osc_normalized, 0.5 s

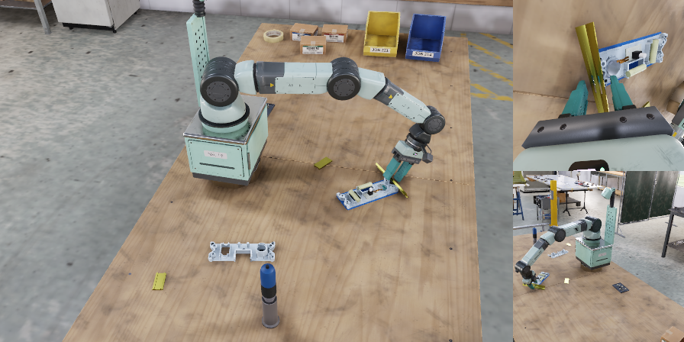R 545 60 26, -39 -30 -87, -68 -55 50, 43. Camera 523 -1309 1183, -24 72 -65, 96 27 -5

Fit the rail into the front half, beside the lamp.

[0.021, 0.014, 0.039, 0.000, 0.000, 0.000, 0.21]
